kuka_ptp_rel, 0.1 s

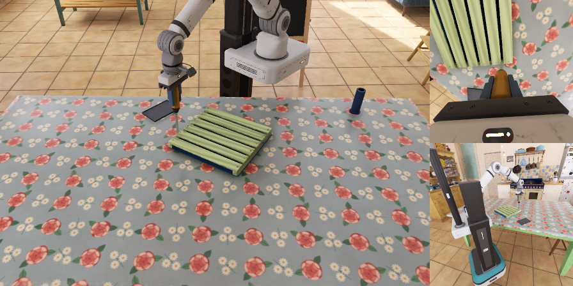R joints 87 42 81 0 57 81, 86 -627 965, -1 -1 -100, 21 -98 1, 29. Torso joints 517. Base. Camera 957 -1316 1672, -54 55 -64, 72 69 0

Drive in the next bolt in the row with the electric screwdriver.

PTP_REL {A1 0.04, A2 -0.30, A3 1.01, A4 0.00, A5 -0.69, A6 -0.04}
GRIP(8.8)
